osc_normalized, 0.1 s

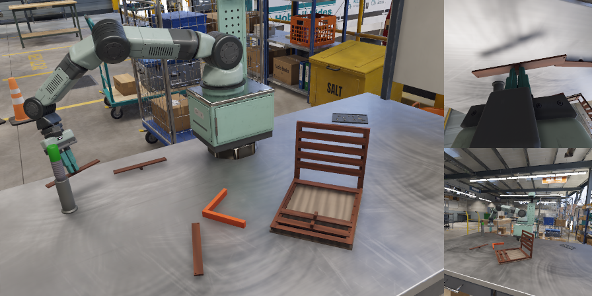R -59 -578 63, 33 20 -92, -33 94 8, 7. Camera 1164 -625 656, -80 40 -44, 47 88 -6

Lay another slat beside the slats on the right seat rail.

[-0.013, 0.136, 0.023, 0.050, -0.019, 0.001, 0.91]
